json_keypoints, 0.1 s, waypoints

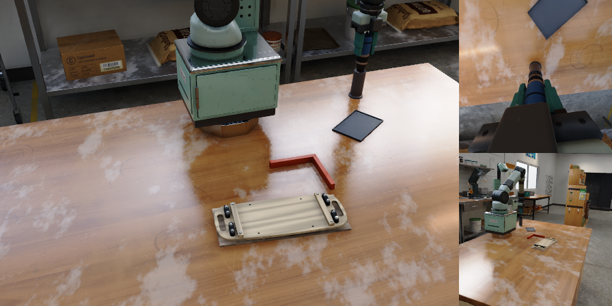R -19 461 925, 4 0 -100, 4 -100 0, 36. Camera 1178 -361 1541, -77 24 -59, 30 95 0
{"arm": {"points": [-23.3, 461.6, 1045.2, -20.2, 489.5, 925.2, -17.8, 433.3, 925.4]}}

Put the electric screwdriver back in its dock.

{"arm": {"points": [-23.4, 461.7, 1043.4, -20.0, 484.7, 923.4, -18.0, 438.0, 923.6]}}
